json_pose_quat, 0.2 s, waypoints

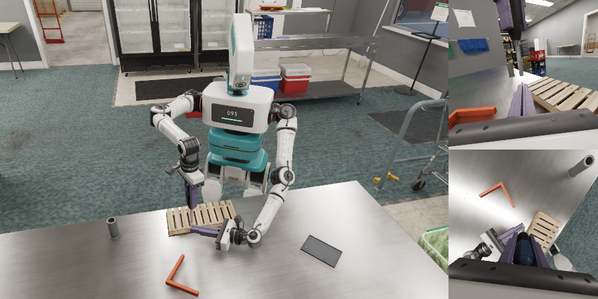R 566 -44 220, 1 0 -100, -64 -77 0, 30. L 569 -37 72, -1 -99 -12, -100 1 0, 2. Base. Camera 1360 302 1035, -80 -22 -55, -28 96 3
{"right": {"position": [0.566, -0.044, 0.220], "rotation": [0.001, -0.940, 0.342, -0.002], "gripper": 0.030}, "left": {"position": [0.569, -0.037, 0.072], "rotation": [0.470, 0.529, -0.531, 0.466], "gripper": 0.002}, "base": [0.000, 0.000, 0.000]}

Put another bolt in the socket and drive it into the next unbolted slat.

{"right": {"position": [0.566, -0.044, 0.221], "rotation": [0.002, -0.940, 0.342, -0.001], "gripper": 0.000}, "left": {"position": [0.571, -0.041, 0.070], "rotation": [0.467, 0.528, -0.531, 0.470], "gripper": 0.000}}
